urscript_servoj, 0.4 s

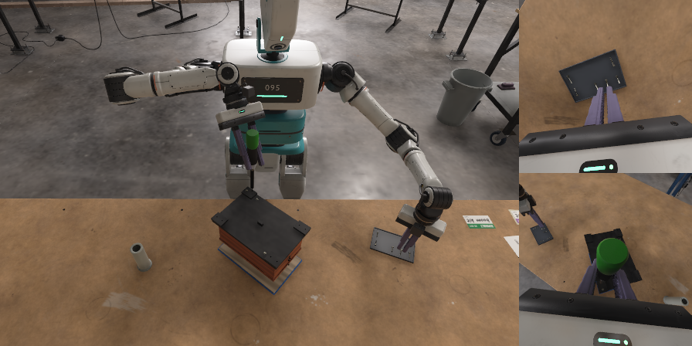R joints 111 41 -80 134 -101 81 -109, 417 -58 1105, 58 29 -76, 44 -90 0, 30. L joints 45 47 -29 70 -124 99 150, 517 448 811, 1 -4 -100, 56 83 -3, 7. Torso joints 351. Base. Camera 1087 -64 1767, -69 2 -72, 1 100 2
servoj([1.9289, 0.7200, -1.3996, 2.3473, -1.7575, 1.4137, -1.9047]) # right
rq_move(196) # right
servoj([0.7769, 0.8142, -0.5095, 1.2201, -2.1709, 1.7324, 2.6147]) # left
rq_move(240) # left
set_torso([0.351])
set_base([0.000, 0.000, 0.0000])

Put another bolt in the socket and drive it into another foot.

servoj([1.9316, 0.7199, -1.3966, 2.3465, -1.7528, 1.4152, -1.9056]) # right
rq_move(254) # right
servoj([0.7586, 0.7819, -0.4987, 1.1807, -2.2384, 1.7107, 2.6771]) # left
rq_move(238) # left
set_base([0.000, 0.000, -0.0004])
